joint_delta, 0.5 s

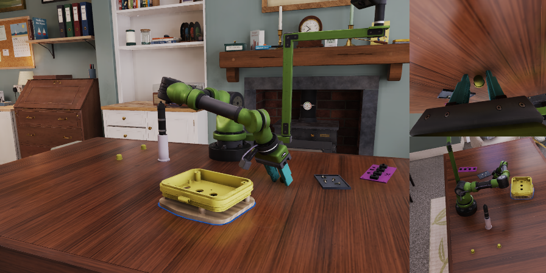R joints 24 76 78 109 -71 78 -102, 258 248 17, -45 25 -86, -48 -88 0, 38. Camera 1210 401 343, -90 -38 -20, -38 92 -2

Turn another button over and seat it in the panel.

R481454504542447475586501
